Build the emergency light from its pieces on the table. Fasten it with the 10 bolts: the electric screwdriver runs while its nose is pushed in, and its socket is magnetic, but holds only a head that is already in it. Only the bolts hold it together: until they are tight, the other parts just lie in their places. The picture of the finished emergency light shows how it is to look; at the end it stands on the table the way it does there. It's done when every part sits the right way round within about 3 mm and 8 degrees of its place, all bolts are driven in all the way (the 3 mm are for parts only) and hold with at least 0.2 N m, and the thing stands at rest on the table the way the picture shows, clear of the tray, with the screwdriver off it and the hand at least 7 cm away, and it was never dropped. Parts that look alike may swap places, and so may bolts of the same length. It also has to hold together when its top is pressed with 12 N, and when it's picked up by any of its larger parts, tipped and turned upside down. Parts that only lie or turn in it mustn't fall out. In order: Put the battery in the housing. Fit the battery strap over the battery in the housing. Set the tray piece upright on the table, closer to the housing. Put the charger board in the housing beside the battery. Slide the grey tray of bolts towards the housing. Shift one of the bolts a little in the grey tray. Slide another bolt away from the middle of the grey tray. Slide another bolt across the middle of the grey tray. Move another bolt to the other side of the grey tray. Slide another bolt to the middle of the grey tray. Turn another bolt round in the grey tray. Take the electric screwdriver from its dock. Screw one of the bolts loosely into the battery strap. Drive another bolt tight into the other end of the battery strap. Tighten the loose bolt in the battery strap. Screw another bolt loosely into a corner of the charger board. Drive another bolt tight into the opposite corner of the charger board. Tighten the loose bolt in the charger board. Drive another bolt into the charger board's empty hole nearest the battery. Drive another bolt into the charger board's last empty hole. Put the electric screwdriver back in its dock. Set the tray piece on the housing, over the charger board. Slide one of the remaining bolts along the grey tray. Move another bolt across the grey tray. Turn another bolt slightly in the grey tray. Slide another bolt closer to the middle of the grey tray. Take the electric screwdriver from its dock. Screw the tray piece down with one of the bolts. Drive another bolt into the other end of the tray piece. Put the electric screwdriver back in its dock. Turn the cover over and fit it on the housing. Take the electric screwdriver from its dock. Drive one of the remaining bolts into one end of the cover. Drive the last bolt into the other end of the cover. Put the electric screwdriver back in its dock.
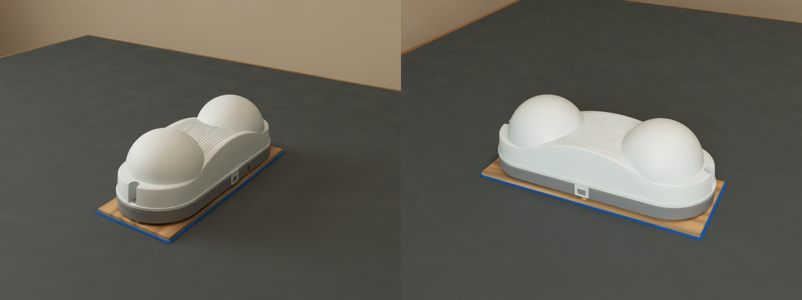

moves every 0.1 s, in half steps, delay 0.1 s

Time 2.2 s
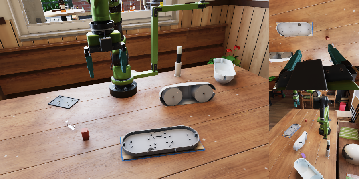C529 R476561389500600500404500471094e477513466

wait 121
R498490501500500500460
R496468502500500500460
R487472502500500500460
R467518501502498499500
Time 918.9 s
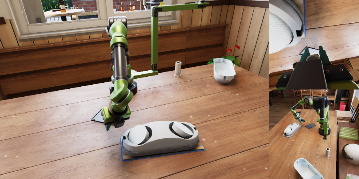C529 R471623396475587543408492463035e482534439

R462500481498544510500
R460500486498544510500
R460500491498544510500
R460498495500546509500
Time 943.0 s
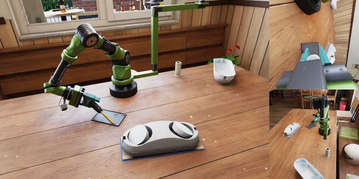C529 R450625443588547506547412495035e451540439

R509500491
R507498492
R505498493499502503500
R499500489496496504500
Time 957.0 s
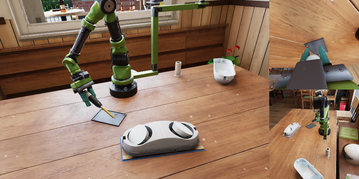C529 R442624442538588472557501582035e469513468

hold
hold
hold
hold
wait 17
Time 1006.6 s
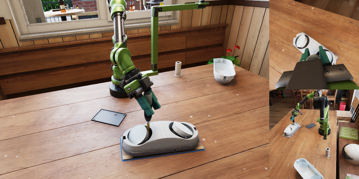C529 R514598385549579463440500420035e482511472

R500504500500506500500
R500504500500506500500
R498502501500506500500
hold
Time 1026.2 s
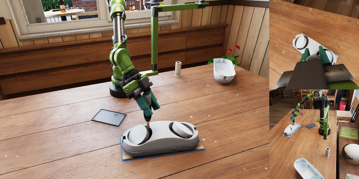C529 R513598385549578461436502423035e481511473

R499498498
hold
hold
hold
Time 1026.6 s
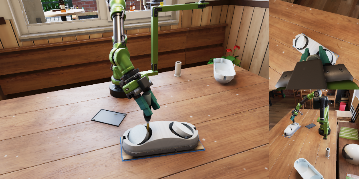C529 R513598385549578462436503423035e481511473

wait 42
R500492500
R500472500
R498456501
R497452499
R495452498503504501500
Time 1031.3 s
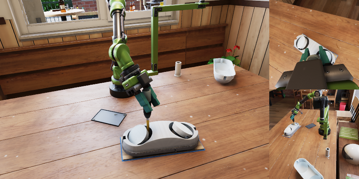C529 R513593385549578462436503423035e481510475

R489448496510510502500
R481456494520516504500
R471482492528524506500
R469506491532530506500
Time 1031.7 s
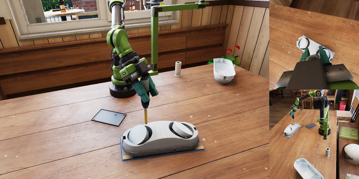C529 R510582384545582465430507429035e481510478

R466518490532532506500
R464522491533532508500
R462526495531532509500e521516461
R459530498531534509500
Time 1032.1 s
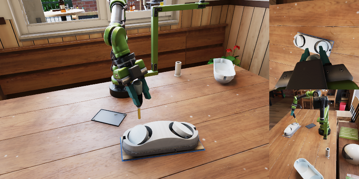C529 R504585382534591476417517447035e483512470

R457534499530534507500
R454536503529534508500
R450536507529536508500
R449536510529536510500
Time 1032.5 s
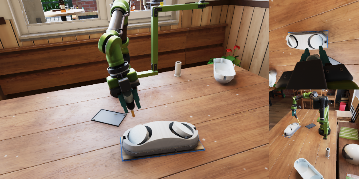C529 R494592382524597491405521475035e487517461

R447538511529534510500
R447538515527536509500
R444538519527536509500
R444538523527536509500
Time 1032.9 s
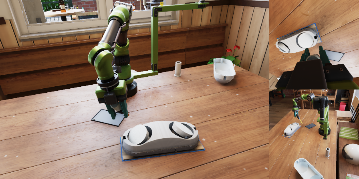C529 R481602385516598509402515510035e487522452

R444538528527536509500
R446538531529536508500
R448540535529536508500
R450540538527536509500
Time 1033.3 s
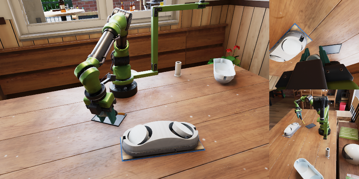C529 R469610390514596525408503539035e486528445

R452542542527536509500
R460544545527534509500
R473544545521526507500
R486540538513518505500
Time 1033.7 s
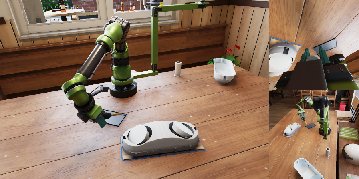C529 R459620399517590540423487562035e483535438

R500534527508508503500
R508522516
R506510508
hold
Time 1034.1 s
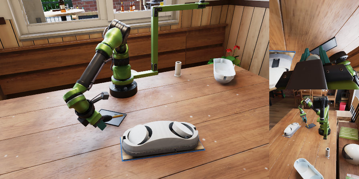C529 R458628406518587545428480567035e483537436

R502498499
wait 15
R500500500
R501504502
R504506503
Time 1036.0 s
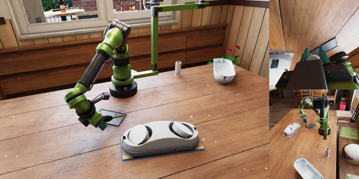C529 R458628406518587545428480567035e484537436

R504504504
R505500506
R505498506
R505498506499500498500
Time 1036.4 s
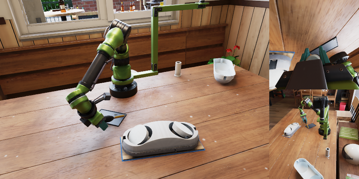C529 R459629407518587545428480567035e484537436

R504498504498498496500
R506498499494494492500
R509500496488490486500
R511500495486486480500
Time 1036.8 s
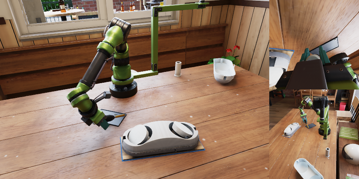C529 R460629408520588542425486564035e484535438

R514498493484482477500e486490507
R514498493482482473500
R511498495480484472500
R508498494479486470500
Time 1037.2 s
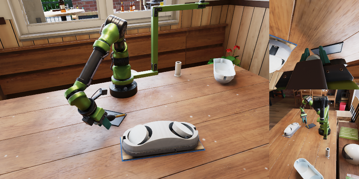C529 R463629406531588535416508554035e480533439

R509496496479486470500
R509496496480486470500
R509496496481486471500
R507496496483488475500
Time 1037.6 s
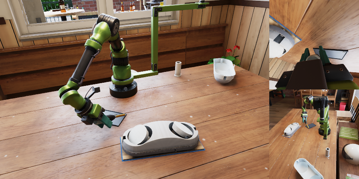C529 R465629405547584526415535540035e473531441

R505496497490494485500
R502498499496500493500
hold
hold
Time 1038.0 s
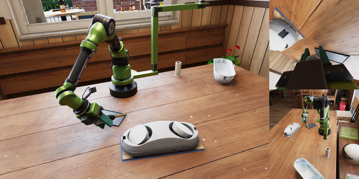C529 R465628405554581523417545533035e468531441

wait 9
R500498500
R499494498
R492490497500500500500
R478490495
R467492496
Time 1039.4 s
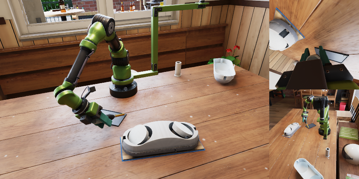C529 R464627405554581523417545533035e468531442

R463494498
R472496498
R486498498
hold
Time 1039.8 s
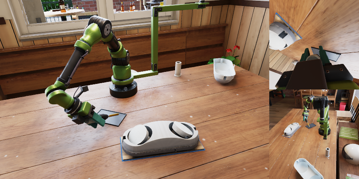C529 R457626404554581523417545533035e464533441

hold
hold
hold
hold
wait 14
